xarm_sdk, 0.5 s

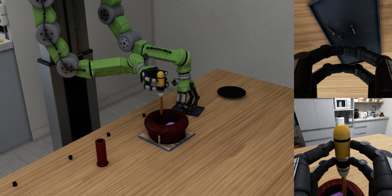R 554 2 261, 94 -35 -2, -35 -94 -2, 22, tips 18 -20 145, 18 18 145, -18 19 145, -18 -19 145. L 506 256 28, 19 -2 -98, 10 99 0, 0, tips 18 5 130, 18 -5 130, -18 -5 129, -18 5 130. Base. Camera 1526 -1045 883, -64 64 -43, 72 69 -4
right.set_servo_cartesian([553.7, 1.8, 260.6, -133.2, -88.3, -67.2])
right.set_gripper_position(149)
right.move_thumb(18.1, -19.9, 145.2)
right.move_index(18.4, 18.2, 144.9)
right.move_middle(-18.4, 18.6, 144.9)
right.move_ring(-18.4, -19.5, 145.4)
left.set_servo_cartesian([506.1, 255.7, 28.0, -179.9, 11.1, 174.1])
left.set_gripper_position(0)
left.move_thumb(18.1, 5.3, 129.9)
left.move_index(18.4, -5.2, 129.7)
left.move_middle(-18.4, -5.2, 129.4)
left.move_ring(-18.4, 5.4, 129.6)
base.move(0.0, 0.0, 0.0)

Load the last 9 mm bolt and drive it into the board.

right.set_servo_cartesian([520.0, 15.2, 263.1, -132.8, -71.7, -69.2])
right.set_gripper_position(47)
right.move_thumb(18.9, 8.0, 130.7)
right.move_index(18.4, -20.9, 122.8)
right.move_middle(-19.4, -20.7, 121.3)
right.move_ring(-19.4, 21.5, 120.9)
left.set_servo_cartesian([506.3, 255.8, 27.7, -179.8, 11.0, 174.1])
left.move_thumb(18.1, -2.3, 125.0)
left.move_index(18.4, 6.9, 122.0)
left.move_middle(-18.4, 6.0, 122.5)
left.move_ring(-18.4, -5.9, 122.6)
base.move(-0.1, -0.1, 0.0)
